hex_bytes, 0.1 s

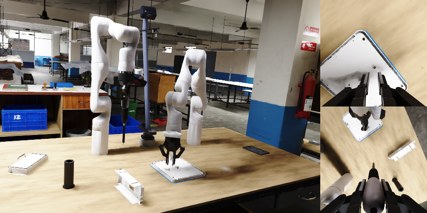R -146 207 1184, 1 100 1, -4 1 -100, 34. L 92 485 1222, 0 100 0, -99 0 13, 20. Camera 551, 1 18 98, 100 -8 0

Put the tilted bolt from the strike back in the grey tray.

800800800800800800FFF7F17F28007F6806918D3D
